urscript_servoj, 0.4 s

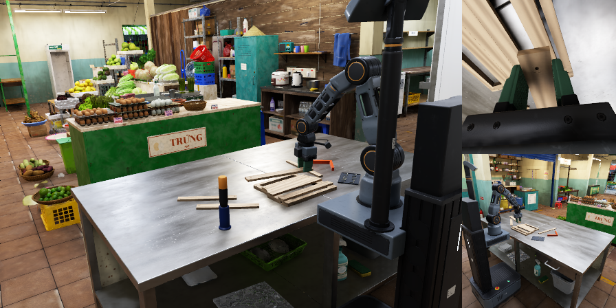R joints -6 11 128 -2 37 -70, 414 32 901, 7 -2 -100, -97 21 -7, 34. Torso joints 455. Base. Camera -700 1111 1415, 81 -51 -28, -54 -84 -4
servoj([-0.1012, 0.1910, 2.2372, -0.0364, 0.6455, -1.2226])
rq_move(163)
set_torso([0.455])
set_base([0.000, 0.000, 0.0000])

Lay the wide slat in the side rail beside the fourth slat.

servoj([0.1402, 0.3603, 2.1774, -0.0118, 0.5025, -1.6307])
rq_move(255)
set_base([0.000, 0.000, -0.0004])
